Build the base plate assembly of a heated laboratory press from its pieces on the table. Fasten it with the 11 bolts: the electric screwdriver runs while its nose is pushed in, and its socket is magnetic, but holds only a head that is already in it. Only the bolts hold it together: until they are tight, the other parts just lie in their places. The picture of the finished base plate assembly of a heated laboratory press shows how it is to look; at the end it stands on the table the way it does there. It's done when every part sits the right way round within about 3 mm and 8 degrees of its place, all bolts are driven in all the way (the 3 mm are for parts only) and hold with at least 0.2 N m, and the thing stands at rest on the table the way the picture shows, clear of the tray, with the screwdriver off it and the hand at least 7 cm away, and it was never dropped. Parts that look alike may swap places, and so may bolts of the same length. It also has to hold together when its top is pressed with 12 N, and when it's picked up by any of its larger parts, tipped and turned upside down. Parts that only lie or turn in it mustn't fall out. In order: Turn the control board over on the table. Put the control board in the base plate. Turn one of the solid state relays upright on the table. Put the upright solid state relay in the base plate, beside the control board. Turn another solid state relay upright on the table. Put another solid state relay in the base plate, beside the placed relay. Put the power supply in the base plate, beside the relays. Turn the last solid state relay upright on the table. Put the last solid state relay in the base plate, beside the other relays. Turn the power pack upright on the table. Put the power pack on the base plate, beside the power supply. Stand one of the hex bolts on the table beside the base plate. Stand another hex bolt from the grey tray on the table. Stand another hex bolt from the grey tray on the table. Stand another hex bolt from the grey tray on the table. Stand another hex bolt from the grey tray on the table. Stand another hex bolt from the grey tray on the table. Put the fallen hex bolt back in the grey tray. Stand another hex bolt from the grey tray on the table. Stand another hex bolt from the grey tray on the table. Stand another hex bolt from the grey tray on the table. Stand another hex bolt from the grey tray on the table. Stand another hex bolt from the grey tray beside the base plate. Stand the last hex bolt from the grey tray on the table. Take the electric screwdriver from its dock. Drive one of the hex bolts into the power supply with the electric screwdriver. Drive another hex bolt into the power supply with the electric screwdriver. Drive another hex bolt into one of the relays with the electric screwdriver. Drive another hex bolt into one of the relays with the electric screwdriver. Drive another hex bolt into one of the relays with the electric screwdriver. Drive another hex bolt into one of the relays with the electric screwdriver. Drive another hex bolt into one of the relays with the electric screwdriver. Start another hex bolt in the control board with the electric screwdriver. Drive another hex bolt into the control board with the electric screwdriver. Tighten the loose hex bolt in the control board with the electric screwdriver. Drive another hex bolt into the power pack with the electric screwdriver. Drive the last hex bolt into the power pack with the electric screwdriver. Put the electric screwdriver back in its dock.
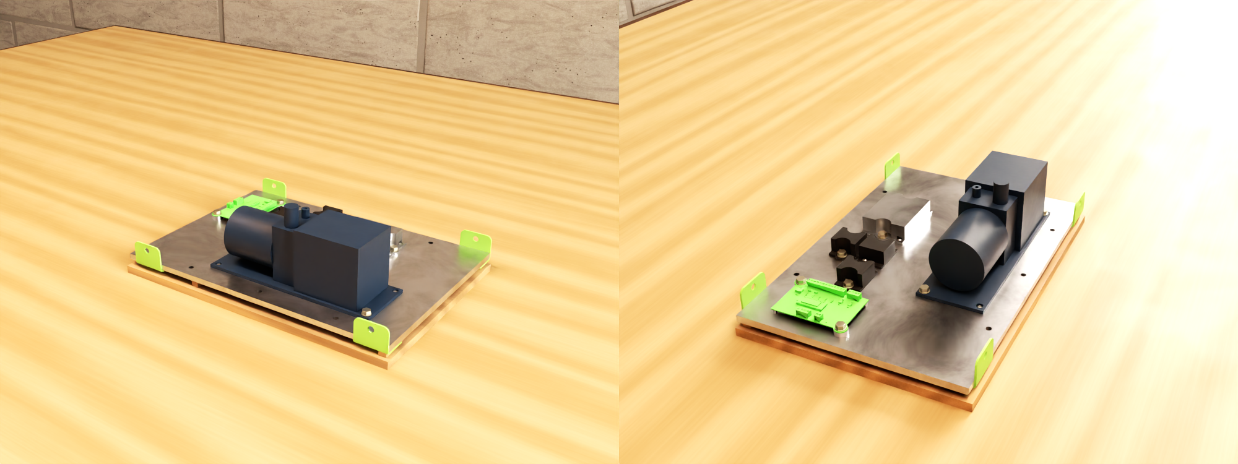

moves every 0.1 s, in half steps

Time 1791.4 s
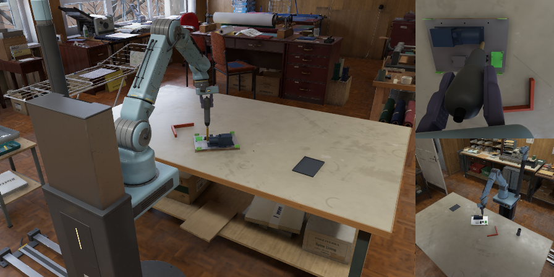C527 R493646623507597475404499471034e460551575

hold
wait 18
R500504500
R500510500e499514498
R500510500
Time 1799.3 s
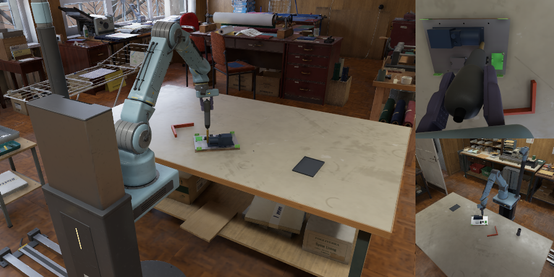C527 R493650623507597475404499471034e460553576

R500508500
R500508500
hold
hold
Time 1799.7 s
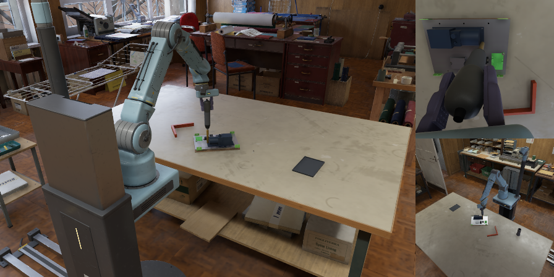C527 R493650623507597475404499471034e460553576

R500508500
hold
R500508500
hold
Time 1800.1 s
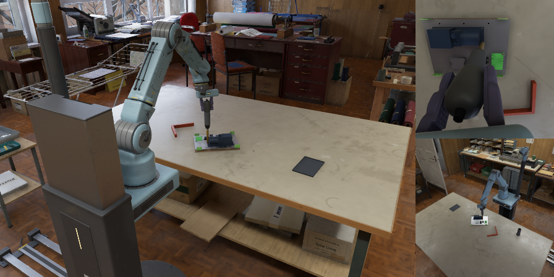C527 R493650623507597475404500471034e460553576

hold
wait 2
R502510499
hold
R500508500
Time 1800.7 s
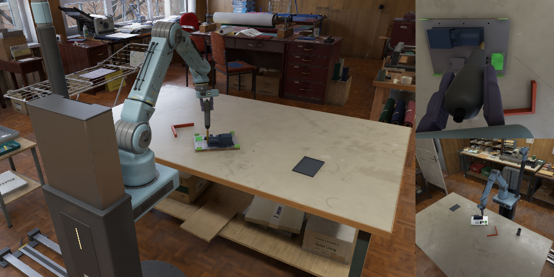C527 R493650623507597475404499471034e460553576

R500508500
hold
hold
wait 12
R500506500
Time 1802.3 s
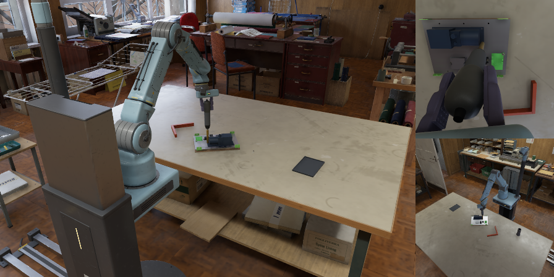C527 R493650623507597475404499471034e460553576

R500502500
R498496501
hold
R498504501
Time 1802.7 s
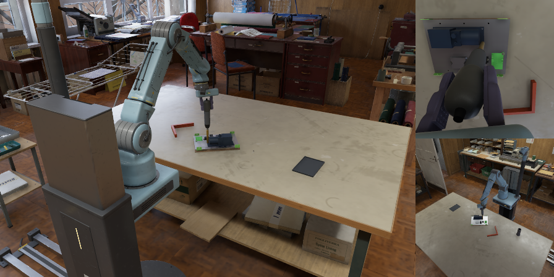C527 R493649623507597475404500471034e460553576

R500510500
R500514500
R500512500
hold
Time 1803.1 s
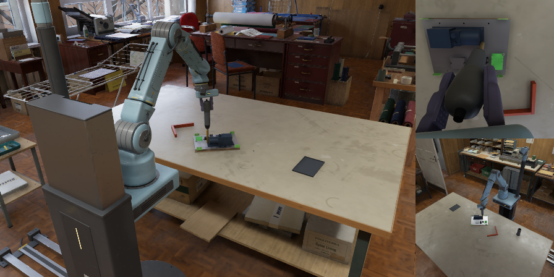C527 R493650623508597475404500471034e460553576

hold
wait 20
R500506500
R500502500
R500500500
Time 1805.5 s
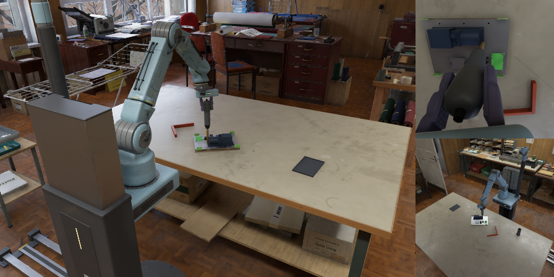C527 R493650623507596475404500471034e460553576

R500496500
R500492500
R500486500
R497474499
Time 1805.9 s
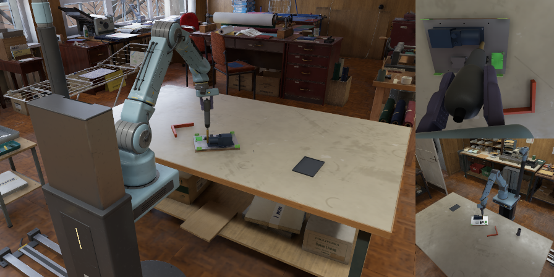C527 R493648623507597475404499471034e460553575

R496462499
R496452501
R494448500
R494448500
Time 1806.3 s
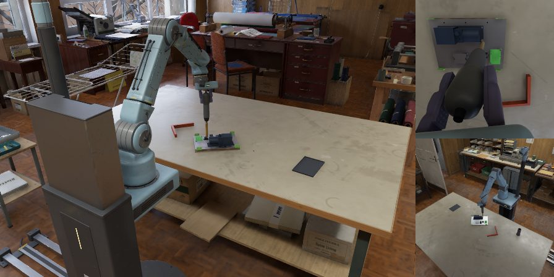C527 R492639623507597475404499471034e457549572

R496456499
R500470500
R500484500
hold
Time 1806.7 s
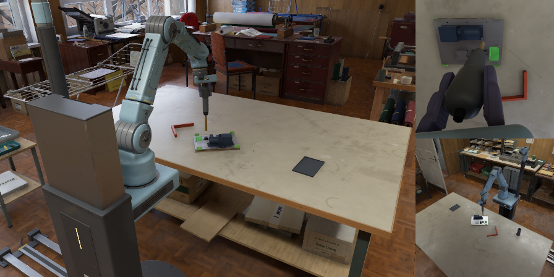C527 R491632623507597475404499471034e456547569

hold
hold
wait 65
R502498495500498500500
R507500485500494500500
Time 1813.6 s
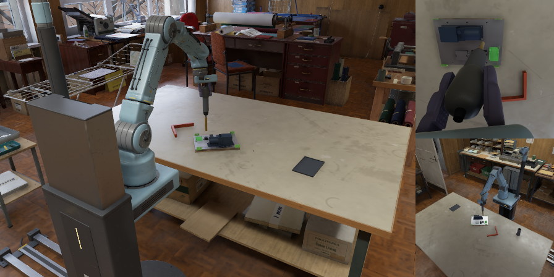C527 R492632622507597475405499470034e456547569

R514504469500486500500
R524510453500478500500
R534512441502472499500
R540514435502468499500
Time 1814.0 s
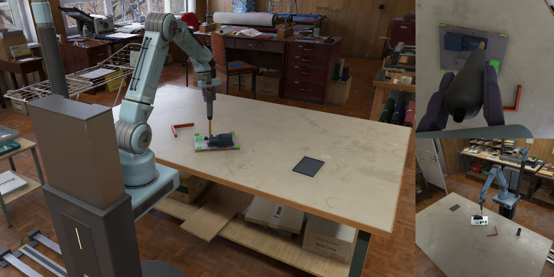C527 R498635611511597477411499454034e457544563

R544514440499468498500
R551514446499468498500
R556514454500466500500
R561516463500466500500
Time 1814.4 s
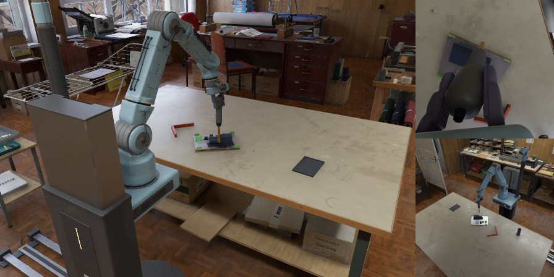C527 R509638600517597481426499432034e460542557

R567516474500468500500
R573516484500468500500
R578516493502466499500
R581516501502468499500
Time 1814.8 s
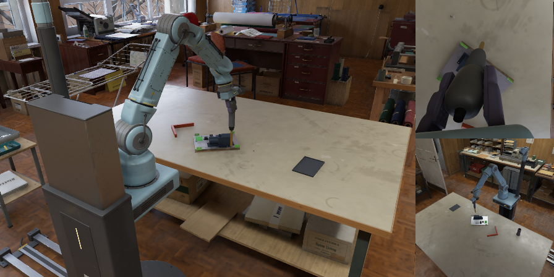C527 R526643597521597486446500416034e469545555

R585516506500468500500
R584518515500470500500
R581518518501472497500
R577516519501474497500
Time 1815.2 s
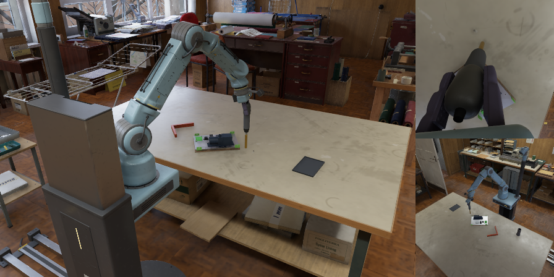C527 R544647600524597491466499406034e481553557

R564514518500480500500
R543510514500486500500
R524506508502492499500
hold
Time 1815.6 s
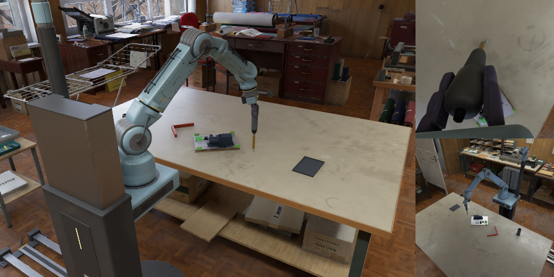C527 R552649602524597493474499403034e488559558

hold
hold
hold
R500498500
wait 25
R499498498
R498498494
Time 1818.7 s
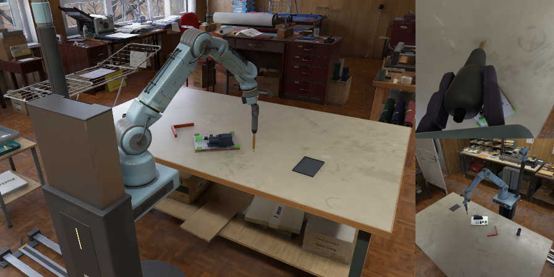C527 R552649602525597493474500403034e488559557

R499500490
R498502488
R499502490
R497500492
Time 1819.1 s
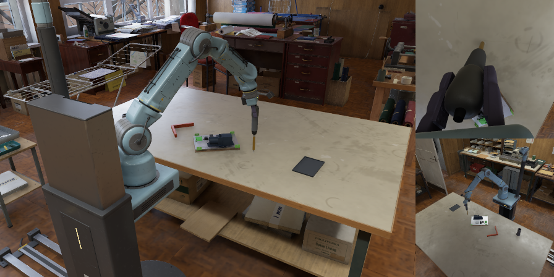C527 R552650600525597493474500403034e488558556

R499500496
hold
hold
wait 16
R501498502
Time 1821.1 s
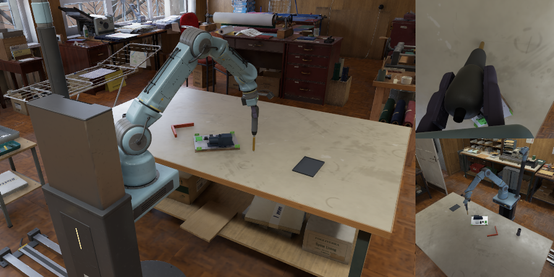C527 R552650599525597493474500403034e488558556

hold
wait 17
R498500501
R498502501
R500504500e501508496
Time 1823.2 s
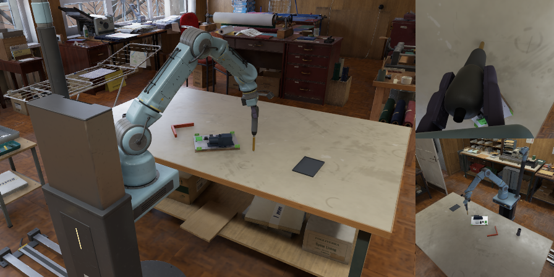C527 R552650600525597493474500403034e488558556

hold
hold
hold
hold
hold
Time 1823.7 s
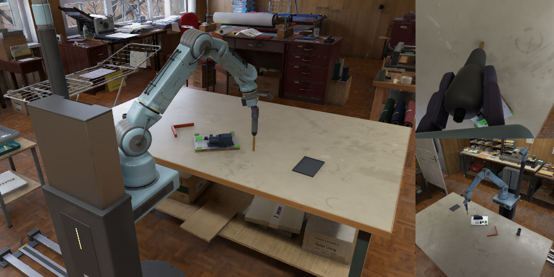C527 R552651600525597493474500403034e488559556

hold
hold
hold
hold
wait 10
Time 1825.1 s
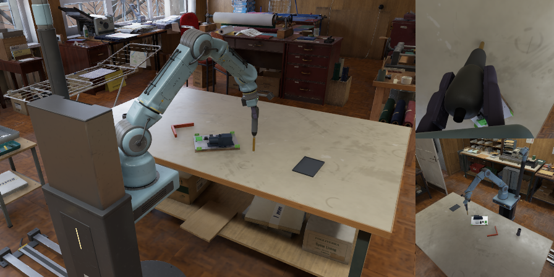C527 R552651600525597493474500403034e488559556

hold
hold
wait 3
R500496500
R500492500
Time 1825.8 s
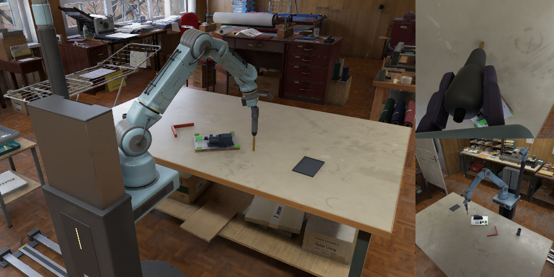C527 R552651600525597493474500403034e488559556

R496486501
R491476505
R481470513
R466466525
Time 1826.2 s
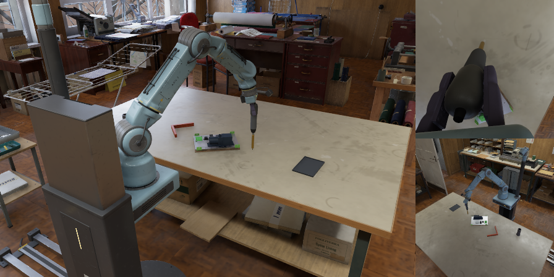C527 R550647601525597493474500403034e486557555

R451470535
R439480543
R435492544
R442502540
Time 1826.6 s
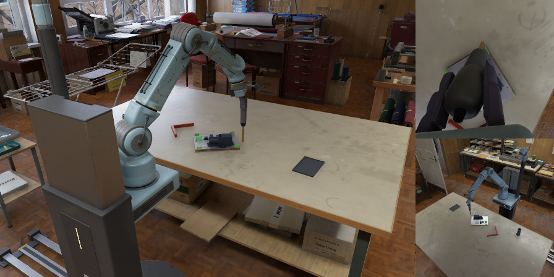C527 R538643610525597493474500403034e479554559

R455508529
R467512516
R479512506
R489508500
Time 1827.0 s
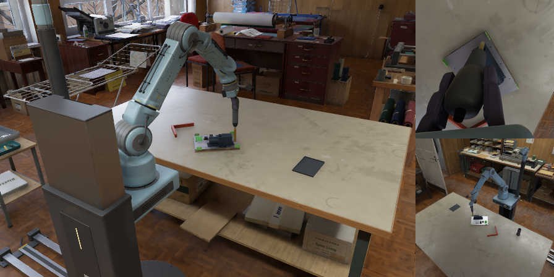C527 R530645614525597493474500403034e476553561

R494502500
hold
hold
hold
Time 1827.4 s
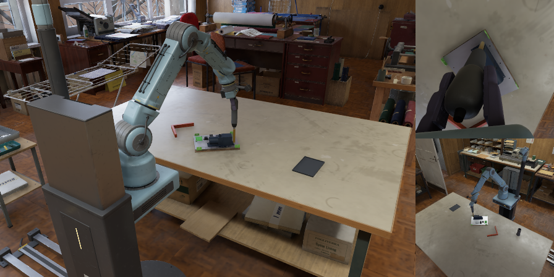C527 R529646614525597493474500403034e476553562

hold
hold
hold
hold
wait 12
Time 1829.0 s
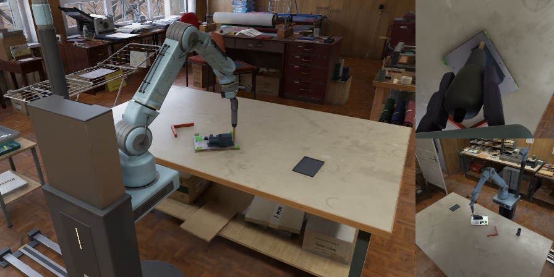C527 R529646614525597493474500403034e476553562

hold
hold
hold
hold
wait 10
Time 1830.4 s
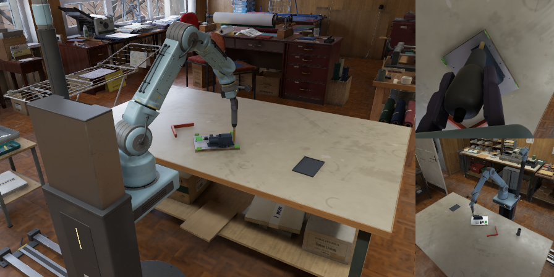C527 R529646614525597493474500403034e476553562

hold
hold
hold
hold
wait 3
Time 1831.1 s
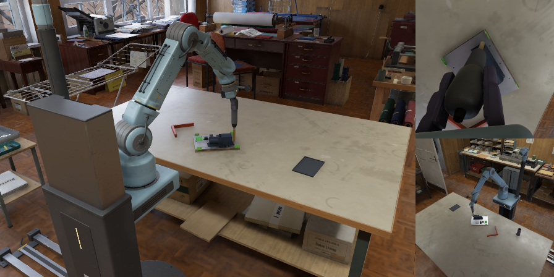C527 R529646614525597493474500403034e476553562

hold
hold
hold
hold
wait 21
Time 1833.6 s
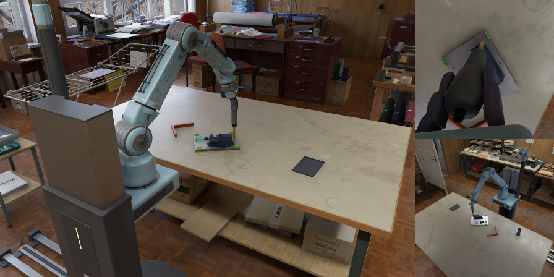C527 R529646614525597493474500403034e476553562

hold
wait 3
R498500501
R496500501
R496500499
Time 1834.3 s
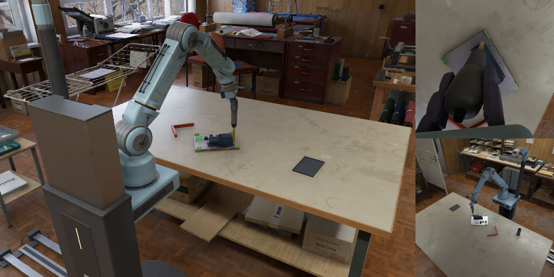C527 R529646614525597493474500403034e476553562

R496500499
hold
hold
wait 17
R500502500
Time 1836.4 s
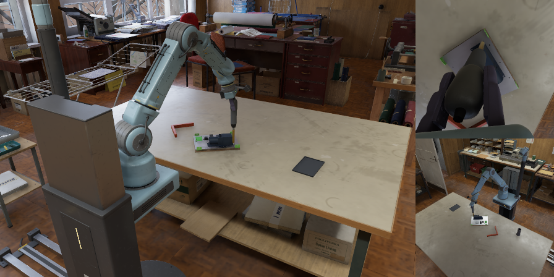C527 R529647614525597493474500403034e475553562

R500508500e500510500
R500510500
R498504501
hold
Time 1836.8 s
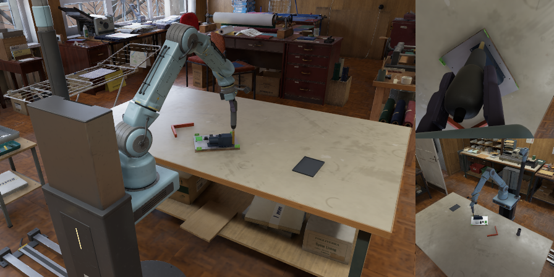C527 R528648614525597493474500403034e475555562

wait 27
R500500500
R500502500
R500506500
hold
R500506500
R500506500
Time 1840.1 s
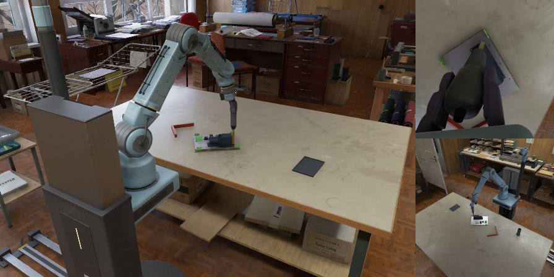C527 R528649614525597493474500403034e476555562

hold
R500506500
R500508500
hold
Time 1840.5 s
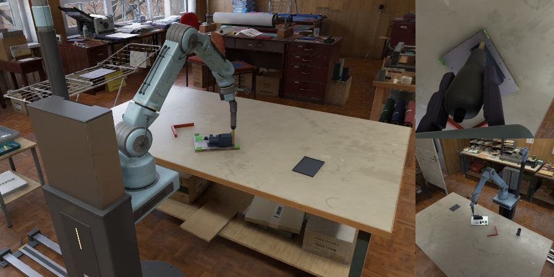C527 R528649614525597493474500403034e476555562

hold
hold
hold
R502508499
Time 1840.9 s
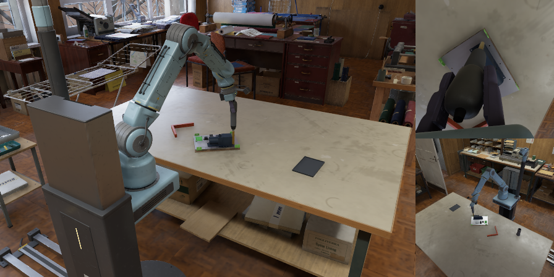C527 R528649614525597493474500403034e476555562

hold
hold
hold
hold
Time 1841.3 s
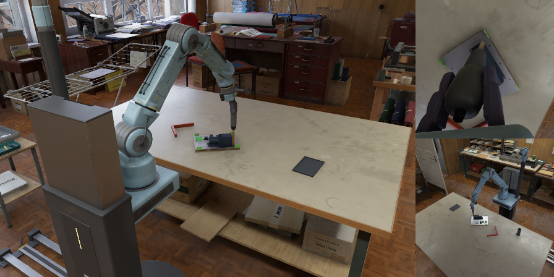C527 R528649614525597494474500403034e476555562

R500508500
hold
hold
hold
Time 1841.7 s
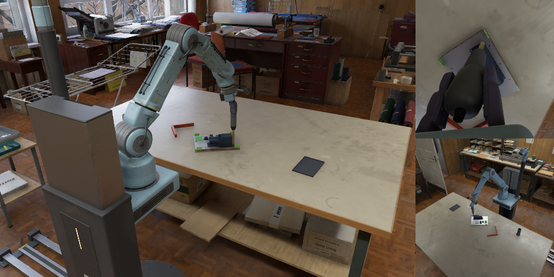C527 R528649614525597493474500403034e476555562

R500508500
hold
hold
hold
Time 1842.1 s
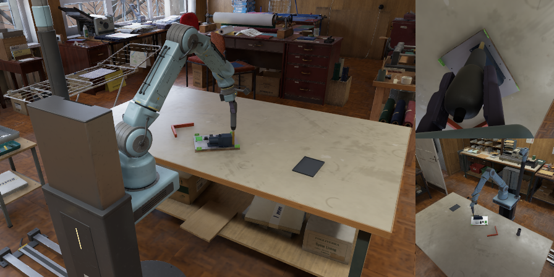C527 R528650614525597493474500403034e476555562

hold
R500508500
hold
hold
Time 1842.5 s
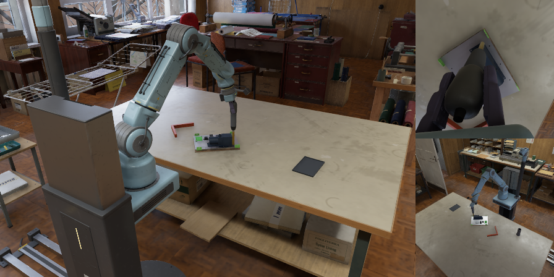C527 R528650614525597493474500403034e476555562

hold
R502508499
hold
hold
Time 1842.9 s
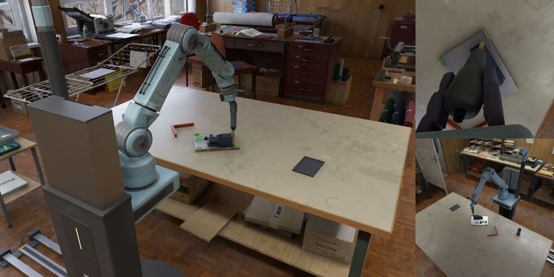C527 R528650614525597494475500403034e476555562

R500508500
hold
hold
hold
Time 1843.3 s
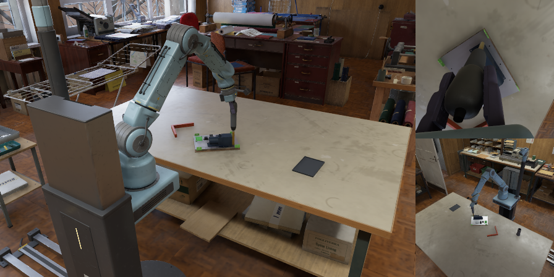C527 R528650614525597493474500403034e476555562

hold
hold
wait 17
R502504499
R503498501
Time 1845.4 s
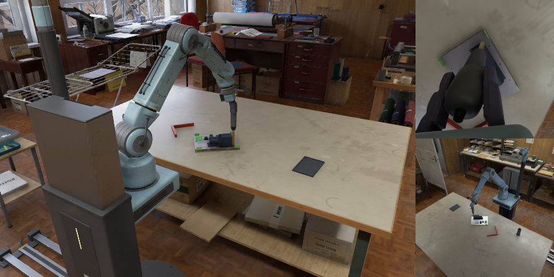C527 R528650614524597493474500403034e476555562

R503498501
hold
R502506499
R502510499
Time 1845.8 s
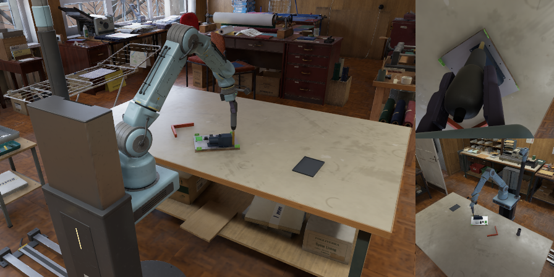C527 R529649614524597493474500403034e476555562

R502512499
hold
hold
hold
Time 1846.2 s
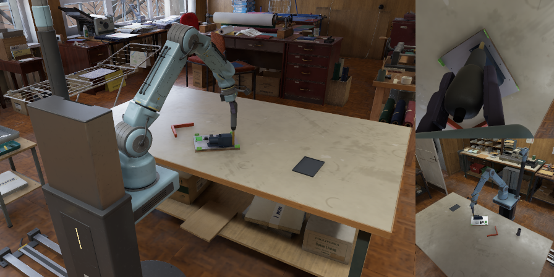C527 R529650614524597494474500403034e476555562

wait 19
R500504500
R500502500
R500498500
R500492500
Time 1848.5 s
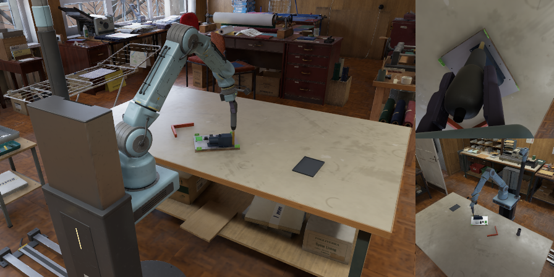C527 R529649614524597493474500403034e476555562

R500486500
R503472501
R504454501
R504448501
